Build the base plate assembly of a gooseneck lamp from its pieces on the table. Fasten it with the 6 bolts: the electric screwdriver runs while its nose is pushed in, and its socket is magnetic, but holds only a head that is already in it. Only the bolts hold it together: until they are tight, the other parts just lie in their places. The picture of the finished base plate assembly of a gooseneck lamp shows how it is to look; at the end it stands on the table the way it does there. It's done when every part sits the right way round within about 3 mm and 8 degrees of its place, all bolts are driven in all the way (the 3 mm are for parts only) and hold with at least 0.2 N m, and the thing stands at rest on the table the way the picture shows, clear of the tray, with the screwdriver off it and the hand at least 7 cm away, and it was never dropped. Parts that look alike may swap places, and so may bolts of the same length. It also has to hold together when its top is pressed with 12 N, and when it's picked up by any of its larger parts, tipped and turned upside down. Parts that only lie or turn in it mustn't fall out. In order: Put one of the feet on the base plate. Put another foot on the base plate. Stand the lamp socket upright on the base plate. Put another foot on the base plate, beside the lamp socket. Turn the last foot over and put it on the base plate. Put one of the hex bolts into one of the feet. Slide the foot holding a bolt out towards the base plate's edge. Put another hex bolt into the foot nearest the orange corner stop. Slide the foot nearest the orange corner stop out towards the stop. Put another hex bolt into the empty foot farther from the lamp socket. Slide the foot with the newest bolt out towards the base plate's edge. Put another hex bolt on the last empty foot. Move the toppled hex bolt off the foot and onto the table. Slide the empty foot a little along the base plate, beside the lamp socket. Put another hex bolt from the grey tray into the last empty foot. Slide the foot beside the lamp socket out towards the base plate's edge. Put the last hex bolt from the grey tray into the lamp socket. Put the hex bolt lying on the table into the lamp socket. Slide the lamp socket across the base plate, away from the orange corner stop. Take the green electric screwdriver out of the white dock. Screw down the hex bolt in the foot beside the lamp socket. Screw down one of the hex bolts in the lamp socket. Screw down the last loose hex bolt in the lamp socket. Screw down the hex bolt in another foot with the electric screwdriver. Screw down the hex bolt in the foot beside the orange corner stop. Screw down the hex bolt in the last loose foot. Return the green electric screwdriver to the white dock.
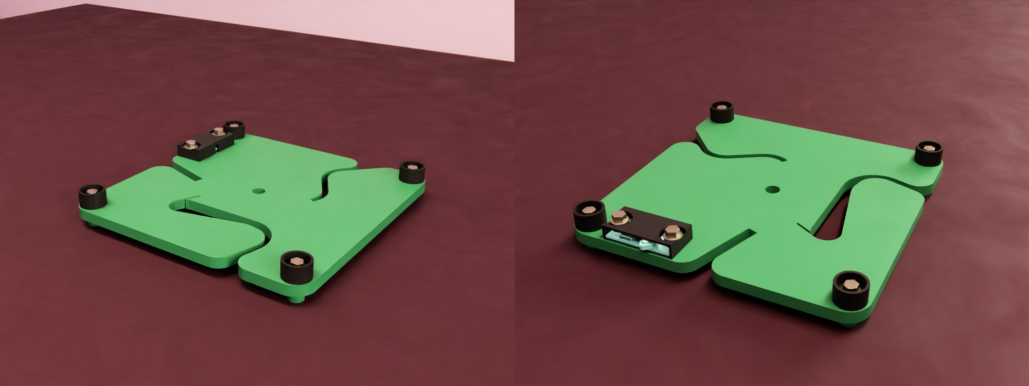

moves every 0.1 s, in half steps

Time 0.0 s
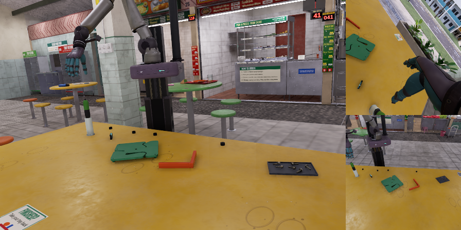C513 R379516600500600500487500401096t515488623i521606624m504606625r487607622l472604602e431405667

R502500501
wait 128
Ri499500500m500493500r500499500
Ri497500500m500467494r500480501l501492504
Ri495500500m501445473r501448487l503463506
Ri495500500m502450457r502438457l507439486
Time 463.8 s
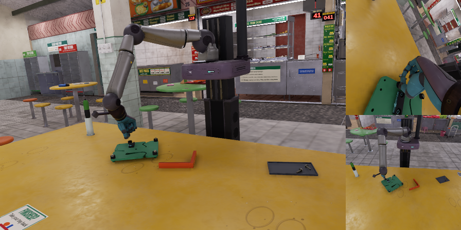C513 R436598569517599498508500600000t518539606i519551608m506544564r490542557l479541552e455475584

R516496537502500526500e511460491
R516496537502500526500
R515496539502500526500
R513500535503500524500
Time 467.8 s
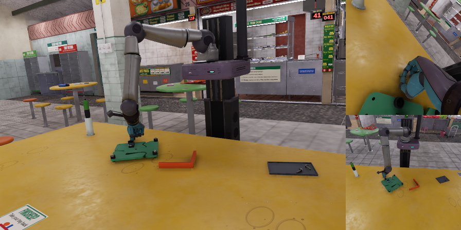C513 R439607579491600501508500600000t518539606i519551607m506544564r490542557l479541552e457474578

Rt500502499i500497498
Rt500501500i500499500
Rt500499500i500501500
Rt500496500i500504500
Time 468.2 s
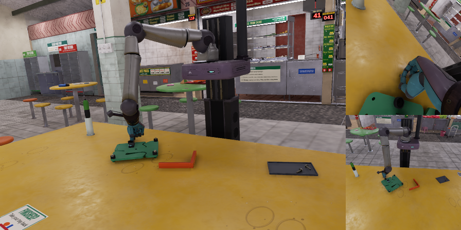C513 R439607579491600501508500600000t518538606i519552608m506544564r490542557l479541552e457474578

Rt500494500i499507500
Rt500492501i499511500m500500502r500500502l500499502
Rt500496500i499508500m500500506r500497504l501497503
Rt500498500m500500506r500498506l500499505
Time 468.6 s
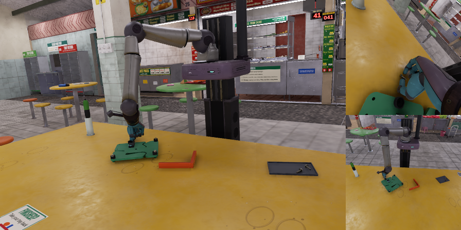C513 R439607579491600501508500600007t518531606i518563608m506544568r490540560l479539555e457474578

Rm500500506l500500504
Rm500499504r500501503l500500503
R502498501r500500502l500500502
R502492501m500500502r500500502l500500502
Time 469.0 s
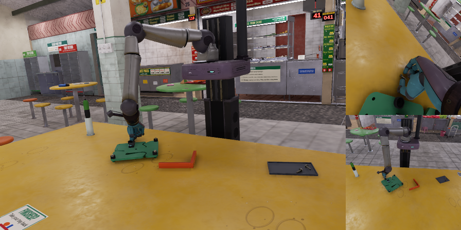C513 R439607579491600501508500600007t518531606i518563608m506543573r490540565l479539559e457474578

R502482501
R500472500
R501464498
R501460498
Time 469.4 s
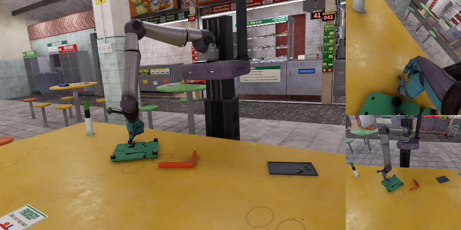C513 R439603579491600501508500600008t518531606i518563608m506544574r490540566l479539560e457471579

R502462501
hold
hold
R502494501
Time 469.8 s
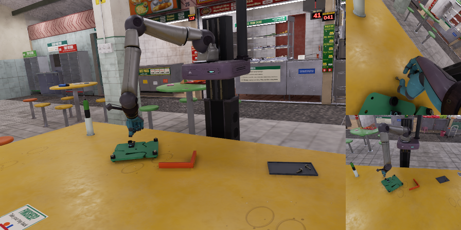C513 R439599579491600501508500600008t518531606i518563608m506544574r490540566l479539560e458467580

hold
hold
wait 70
R503498499500502500500t499493500i499506500
R502492497498504499500
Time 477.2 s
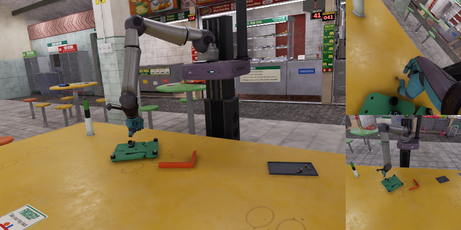C513 R439599579492600501509500600013t517527606i518567608m506544574r490540566l479539560e458466580

R501490491498508499500
R500490483499514497500
R499494473499520497500
R500496464499528494500
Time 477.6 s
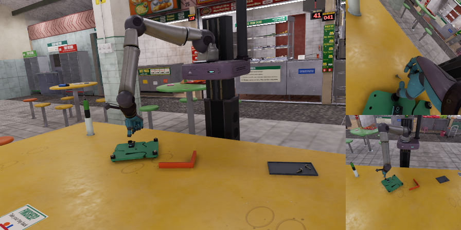C513 R439598576493600501517500599017t517524606i517569608m506544574r490540566l479539560e458467581

R499498458497532493500
R500500454497536491500
R499500456497534493500
R501500460497532493500
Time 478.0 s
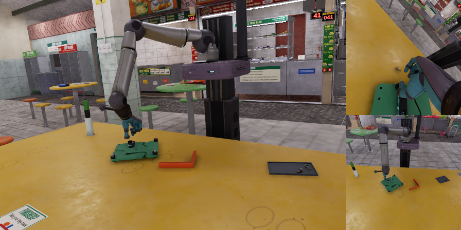C513 R438598569497600501535500594017t517524606i517569608m506544574r490540566l479539560e456471581

R502498465496526495500
R502498472498520496500
R501496481498514496500
hold
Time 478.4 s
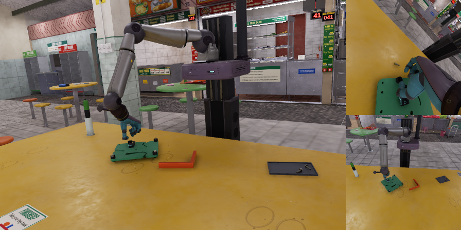C513 R438598564500600500545500589017t517524606i517569608m506544574r490540566l479539560e456474581

hold
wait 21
R502500501
R500510500
R498524499
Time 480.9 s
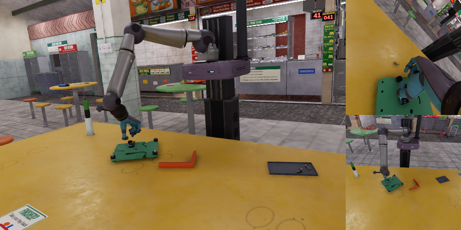C513 R438598564500600499546500589017t517524606i517569608m506544574r490540566l479539560e456475581

R498532499
R500532500
R502524501
hold
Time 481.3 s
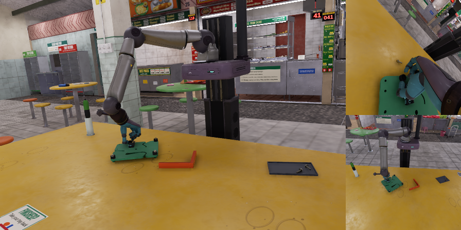C513 R438602564500600499546500589017t517524606i517569608m506544574r490540566l479539560e455479580

hold
Rt500502500i500498500
Rt501505500i501495500
hold
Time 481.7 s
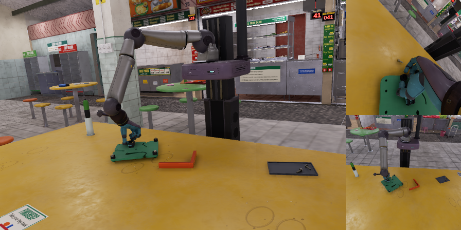C513 R438604564500600499546500589014t517526606i517567608m506544574r490540566l479539560e455480580

Ri500495500
Rt500502500i500495500
Ri501495500
Rt500502500i501495500
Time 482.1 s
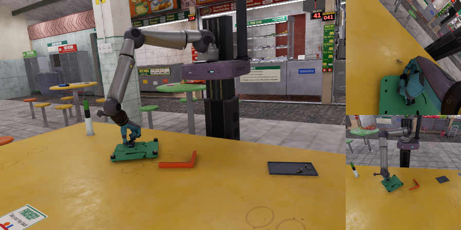C513 R438604564500600499546500589008t518529607i518562608m506544574r490540566l479539560e455480580

Rt500500499i500499499m500500499l500500499
Rm500500498r500500498l500500498
Rt500502499i500498499m500500497
Rr500500498l500500498
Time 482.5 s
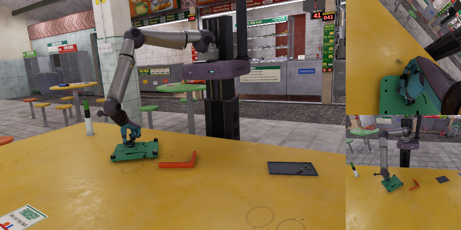C513 R438604564500600499546500589008t518530606i518561608m506544572r490540564l479539558e455480580

Rm500500498r500501498
hold
R497498498
R493498493
